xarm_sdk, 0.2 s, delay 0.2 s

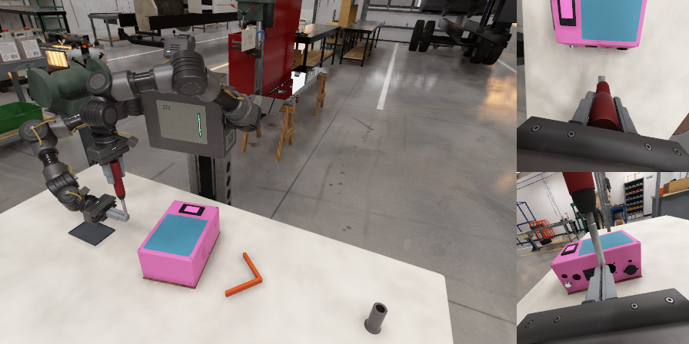R 498 -58 148, 0 99 -16, 100 0 0, 2. L 502 -47 323, -1 0 -100, 99 -13 -1, 35. Base. Camera 1142 566 838, -83 -19 -53, -25 97 4
right.set_servo_cartesian([498.1, -57.7, 147.9, -179.0, -80.6, 89.1])
right.set_gripper_position(14)
left.set_servo_cartesian([501.7, -46.8, 323.3, -179.6, -0.2, 82.8])
left.set_gripper_position(268)
base.move(0.0, 0.0, 0.0)

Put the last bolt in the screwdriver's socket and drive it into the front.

right.set_servo_cartesian([498.5, -54.9, 149.2, -179.6, -80.7, 89.7])
right.set_gripper_position(0)
left.set_servo_cartesian([501.7, -46.7, 324.1, -179.7, -0.2, 82.8])
left.set_gripper_position(171)
base.move(0.1, 0.0, 0.0)
